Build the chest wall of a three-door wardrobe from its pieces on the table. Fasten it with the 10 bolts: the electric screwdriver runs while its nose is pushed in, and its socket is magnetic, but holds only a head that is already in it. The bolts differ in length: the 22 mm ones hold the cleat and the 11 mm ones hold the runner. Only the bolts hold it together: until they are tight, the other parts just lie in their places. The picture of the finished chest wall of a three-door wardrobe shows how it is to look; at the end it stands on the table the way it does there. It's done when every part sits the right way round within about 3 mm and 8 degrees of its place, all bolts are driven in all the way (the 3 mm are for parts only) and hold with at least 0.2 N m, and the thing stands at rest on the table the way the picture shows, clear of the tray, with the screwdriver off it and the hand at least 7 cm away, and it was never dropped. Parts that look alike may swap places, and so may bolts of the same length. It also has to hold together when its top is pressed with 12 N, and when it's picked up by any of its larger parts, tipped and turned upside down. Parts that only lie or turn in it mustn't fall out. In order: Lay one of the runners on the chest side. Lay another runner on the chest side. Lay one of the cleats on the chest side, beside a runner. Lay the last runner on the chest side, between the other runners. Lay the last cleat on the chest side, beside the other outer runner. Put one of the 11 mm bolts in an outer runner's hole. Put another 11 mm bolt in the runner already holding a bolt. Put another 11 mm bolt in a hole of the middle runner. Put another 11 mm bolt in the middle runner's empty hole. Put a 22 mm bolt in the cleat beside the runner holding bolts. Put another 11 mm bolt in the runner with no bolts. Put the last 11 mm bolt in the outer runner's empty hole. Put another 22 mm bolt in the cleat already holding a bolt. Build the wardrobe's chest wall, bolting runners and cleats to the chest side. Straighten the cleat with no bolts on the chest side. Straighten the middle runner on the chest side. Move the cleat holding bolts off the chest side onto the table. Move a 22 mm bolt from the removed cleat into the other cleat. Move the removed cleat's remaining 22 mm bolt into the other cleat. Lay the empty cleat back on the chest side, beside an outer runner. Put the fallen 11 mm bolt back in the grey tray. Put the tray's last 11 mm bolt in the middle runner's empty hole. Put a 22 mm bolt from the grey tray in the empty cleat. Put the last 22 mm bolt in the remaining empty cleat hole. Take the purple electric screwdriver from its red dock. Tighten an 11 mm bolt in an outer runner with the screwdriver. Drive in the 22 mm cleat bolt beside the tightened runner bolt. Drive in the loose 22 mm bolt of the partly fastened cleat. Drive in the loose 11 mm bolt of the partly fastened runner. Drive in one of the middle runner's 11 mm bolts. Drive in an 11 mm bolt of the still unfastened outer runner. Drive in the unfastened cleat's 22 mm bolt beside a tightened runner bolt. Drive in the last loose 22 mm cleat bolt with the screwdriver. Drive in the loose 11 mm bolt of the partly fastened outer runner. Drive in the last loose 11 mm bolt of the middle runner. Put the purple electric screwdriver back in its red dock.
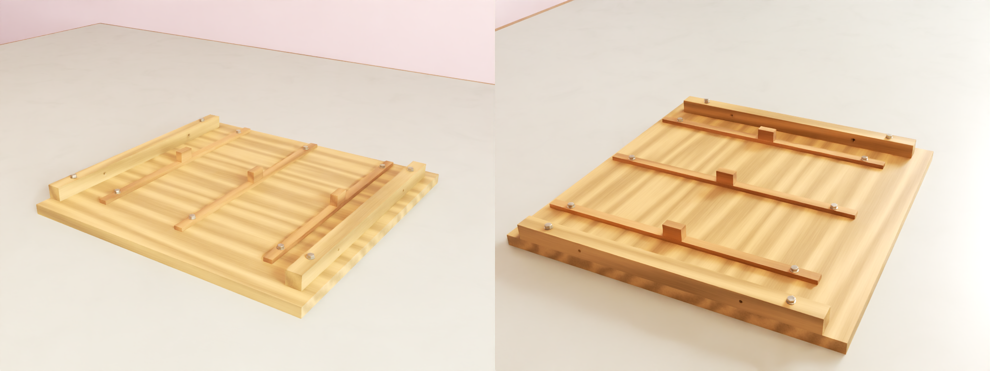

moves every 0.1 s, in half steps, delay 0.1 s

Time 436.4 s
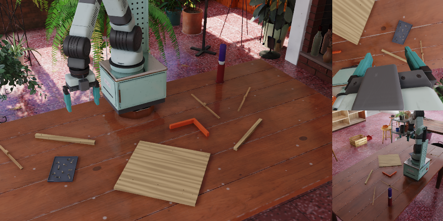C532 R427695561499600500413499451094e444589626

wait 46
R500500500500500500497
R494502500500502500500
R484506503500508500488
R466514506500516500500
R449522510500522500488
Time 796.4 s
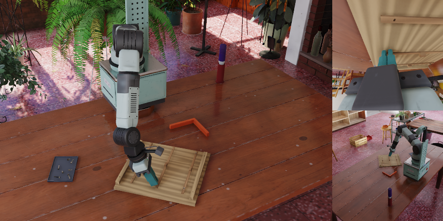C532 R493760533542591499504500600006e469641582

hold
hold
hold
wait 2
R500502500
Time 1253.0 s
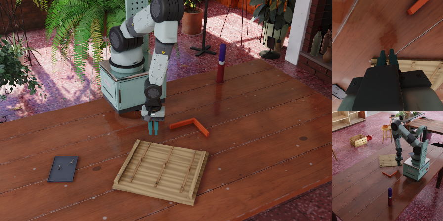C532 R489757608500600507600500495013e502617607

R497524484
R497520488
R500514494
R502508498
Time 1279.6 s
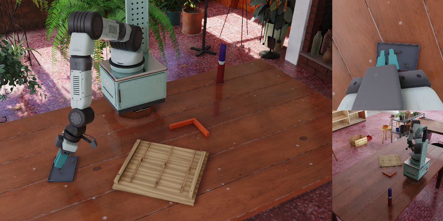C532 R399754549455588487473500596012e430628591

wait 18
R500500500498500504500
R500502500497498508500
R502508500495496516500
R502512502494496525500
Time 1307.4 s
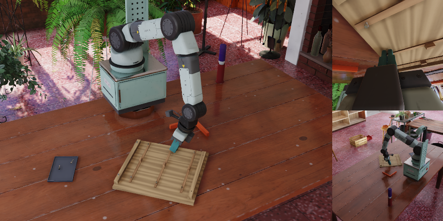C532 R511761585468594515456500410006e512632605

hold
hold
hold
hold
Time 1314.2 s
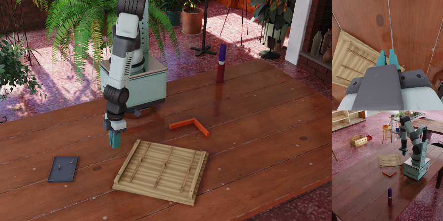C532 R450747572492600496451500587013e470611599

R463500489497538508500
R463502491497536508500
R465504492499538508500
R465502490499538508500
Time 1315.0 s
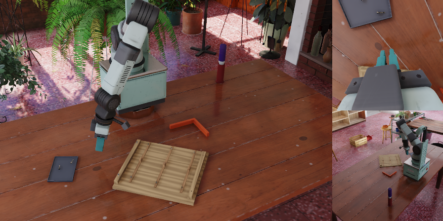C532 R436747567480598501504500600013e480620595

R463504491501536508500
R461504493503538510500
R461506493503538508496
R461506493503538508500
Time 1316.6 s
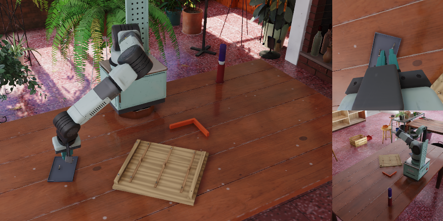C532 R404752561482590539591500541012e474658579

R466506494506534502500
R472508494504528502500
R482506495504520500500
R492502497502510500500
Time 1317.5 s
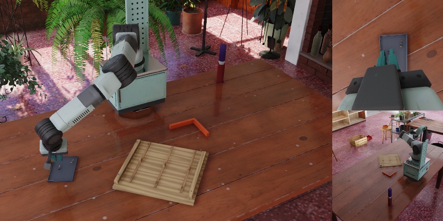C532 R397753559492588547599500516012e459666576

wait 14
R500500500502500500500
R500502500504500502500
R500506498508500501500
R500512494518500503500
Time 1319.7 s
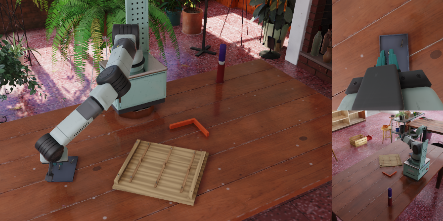C532 R397757558489576564599501516012e454677577

R498520504516498501500
R500516504506500500500
R500514502
hold
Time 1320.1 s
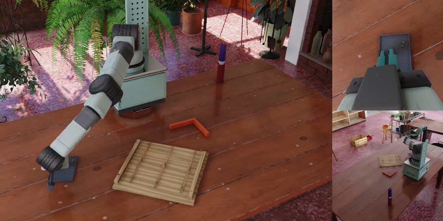C532 R397761558487569571599500517012e445688579

R500504500
R500500500500500500500
R500500500500500500488
hold
hold
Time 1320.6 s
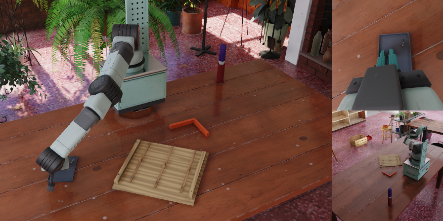C532 R397762558487569571599500517008e445688579

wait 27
R500498500
R502488500
R506476498
R521462490494494498500
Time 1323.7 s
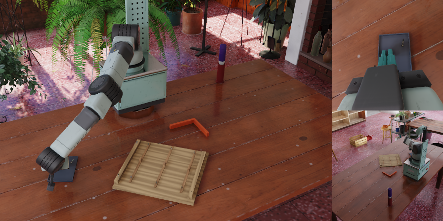C532 R397761558488569571599500517006e445688579

R543456485486488497500e591438486
R567460481478482496500
R581472478474478494500
R585482476471478492500
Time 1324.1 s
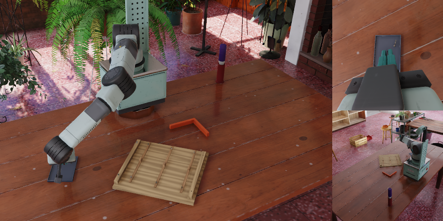C532 R405753555484576563597500524006e462676577

R584486474471478490500
R581488476473478488500
R581488476473476488500
R583486476473478486500
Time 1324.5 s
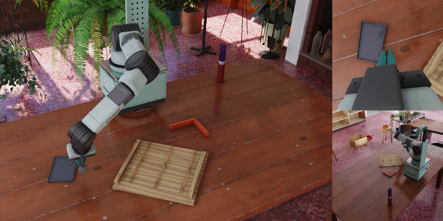C532 R423750550481588543592500540006e481661580

R586486474473478486500e558444532
R589488476475478484500
R589490478475476484500
R587490476475478482500
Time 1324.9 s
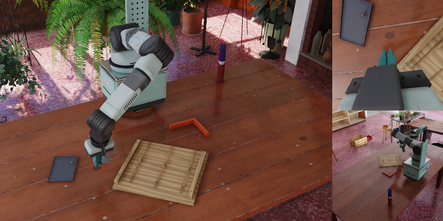C532 R441747545485596523584500555006e494649586

R586492474477478482500
R588494474479478479500
R591498476479478479500
R586500474478478477500
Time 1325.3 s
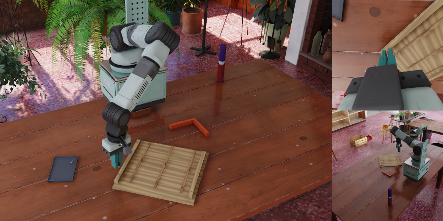C532 R459746540497600504573500568006e498639592

R586500472478476477500
R582500474480478475500e488478503
R585502478482478475500
R585502476482478475500
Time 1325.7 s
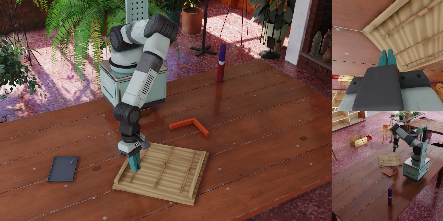C532 R477746535513599490561500579006e496633594

R584500474484478475500
R586502474484476473500
R583506476486476471500
R585510478488478471500
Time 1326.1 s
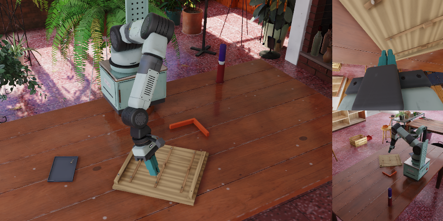C532 R495746530533593482547500588006e492632592

R587512478488478471500
R579518480490480475500
R565522483492482478500
R541524489495488484500
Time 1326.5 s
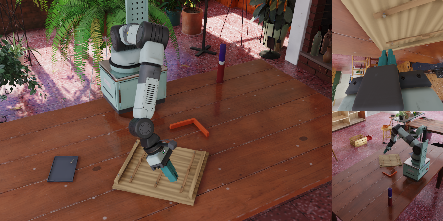C532 R513749525553583482532500595006e488638588

R520522495e499530490
R506514498498498496500
hold
hold
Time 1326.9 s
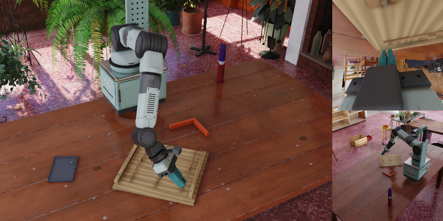C532 R519753524560578483527500596006e488645585

hold
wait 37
R508500499
R516502497
R522502492
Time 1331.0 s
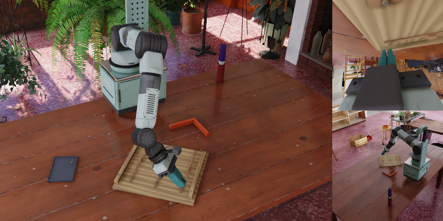C532 R519753523560578483527500596006e488645585

R521502490
R520504495
R516506499
hold
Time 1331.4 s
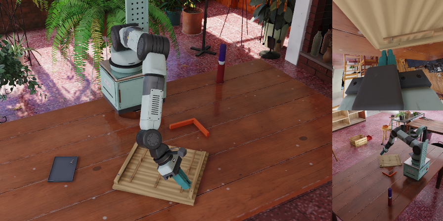C532 R523754522560578483527500596006e490647585

hold
hold
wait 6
R500500498502498502500
R500500498502496504500
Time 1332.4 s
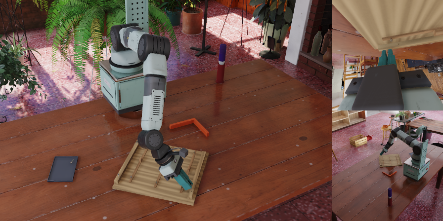C532 R524754522560578483527500596006e490647585

hold
hold
hold
hold
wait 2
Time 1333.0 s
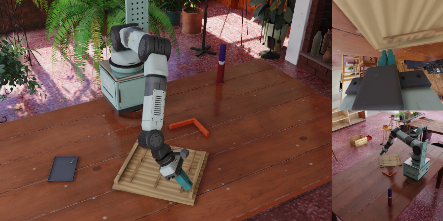C532 R524754522559579485525500597006e491648585

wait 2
R500502500
R500504500
R500506500
R500506500
R500506500
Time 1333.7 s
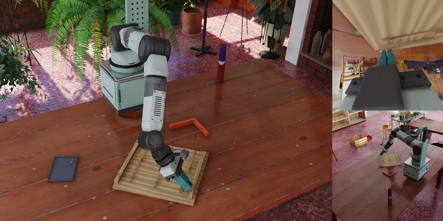C532 R524755522559579485525500597006e491648585

R500504500
R500504500
R500506500
hold
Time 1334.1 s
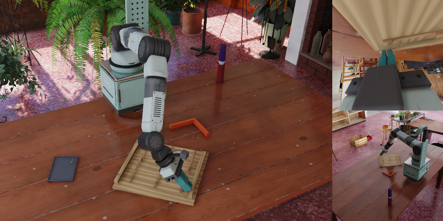C532 R524756522559579485525500597006e491649585

hold
R500500500
R500502500
R500504500
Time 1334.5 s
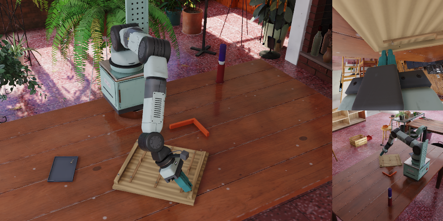C532 R524757522559579485525500597006e491649585

R500506500
R500506500
hold
hold
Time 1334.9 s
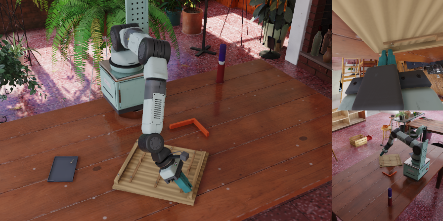C532 R524758522559579485525500597006e490650585

hold
hold
hold
Re437488482
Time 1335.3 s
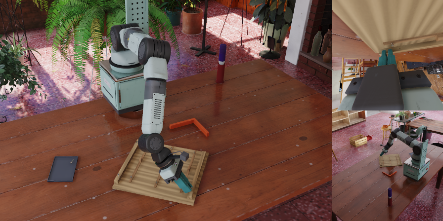C532 R524758522559579485525500597006e490650585

hold
R498496496
hold
R500502500
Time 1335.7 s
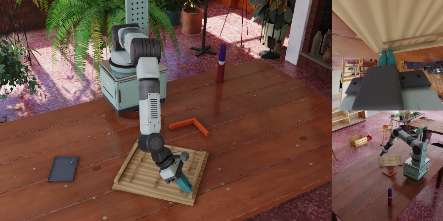C532 R524758522559579485525500597006e483649582

hold
R500500500
hold
hold
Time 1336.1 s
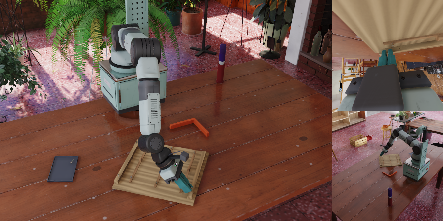C532 R524758522559579485525500597006e483649582

hold
hold
hold
hold
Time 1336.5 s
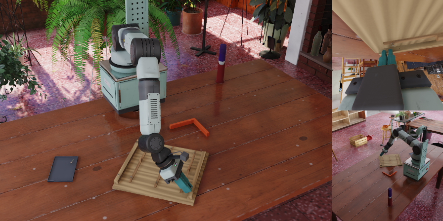C532 R524758522559579485525500597006e483649582

hold
hold
hold
hold
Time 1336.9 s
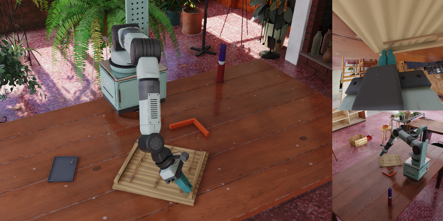C532 R524758522559579485525500597006e483649582

hold
hold
hold
hold
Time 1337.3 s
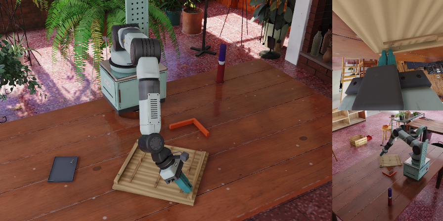C532 R524758522559579485525500597006e483649582

hold
hold
hold
hold
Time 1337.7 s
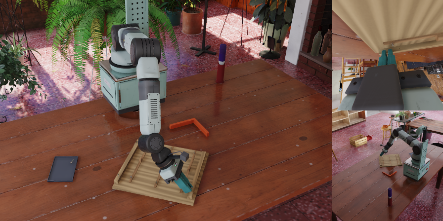C532 R524758522559579485525500597006e483649582

hold
hold
hold
hold
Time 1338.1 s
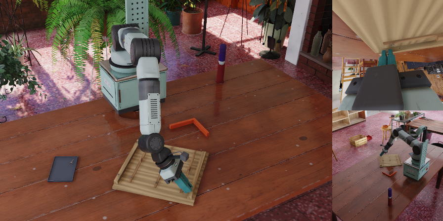C532 R524758522559579485525500597006e483649582

hold
hold
hold
hold
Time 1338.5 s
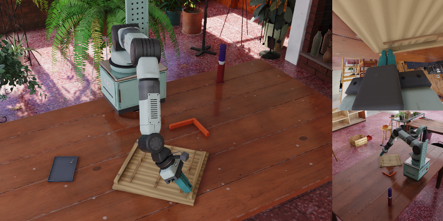C532 R524758522559579485525500597006e483649582

hold
hold
hold
hold
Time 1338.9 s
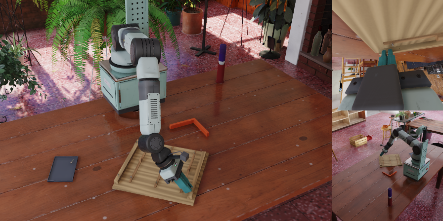C532 R524758522559579485525500597006e483649582

R500500500500500500515
R500500500500500500508
hold
hold
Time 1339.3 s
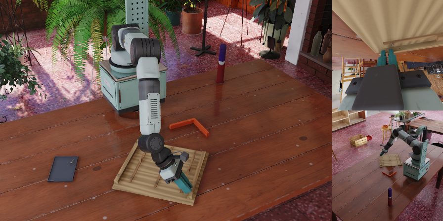C532 R524758522559579485525500597015e483649582

hold
R500490500
R498478500
R488458503500504504500
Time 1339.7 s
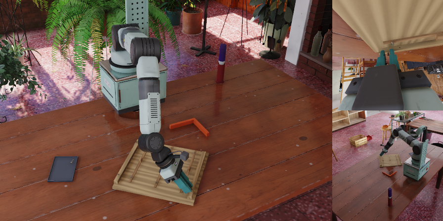C532 R524756522559579485525500597014e483648582

R474442508503510508500
R453448517505518512500
R434464527507524518500
R424482533510528521500
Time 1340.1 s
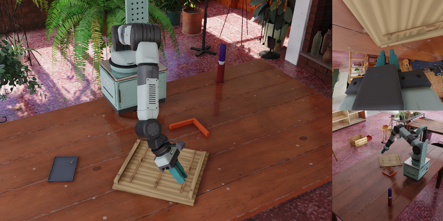C532 R517746524553583481534500594014e483637586

R418490536510530523503
R416496536512530521500
R418494534514530521500
R420494532514530521496
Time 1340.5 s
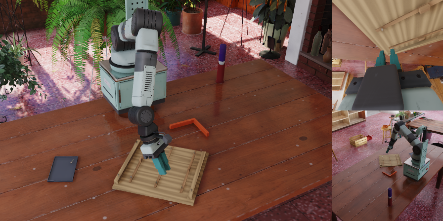C532 R500744531535591478554500584017e484626592

R422494532515530519500
R416498532515530519500
R418504530517530517500
R414506532519530517500
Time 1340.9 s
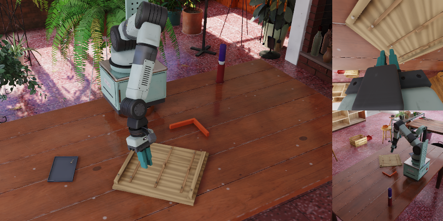C532 R483743538518597482571500571013e487622596

R412504532519530517500
R416504534519530515500
R418508536519530515500
R420510538521530513500
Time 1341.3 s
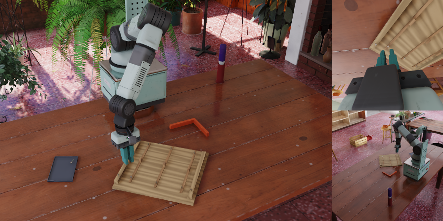C532 R465744545504600494585500553013e490624596

R426508535521528511500
R420510534523530510500
R418514532523530508503e488546471
R412514534523530508500
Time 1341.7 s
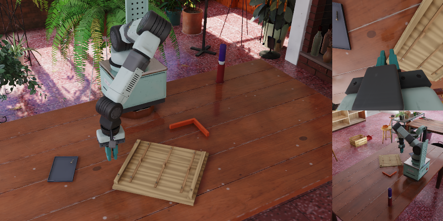C532 R449746552497600509594500534013e490630592

R416512532523530506500
R416512530524530504496
R416514530524530502500
R416514530524530502500
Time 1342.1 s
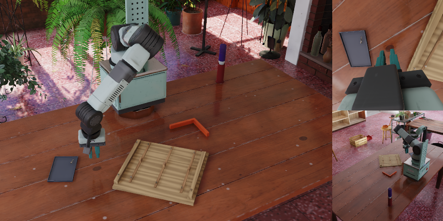C532 R431749559497596527599500512016e483640585

R420516530522528500506
R424514529522528500500
R434510527518524499500
R453508521514518499500
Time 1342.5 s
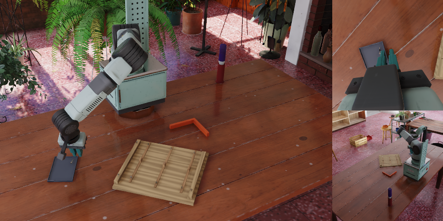C532 R414752565503591542600500491012e469651579

R469508516508512499500
R485506509
hold
hold
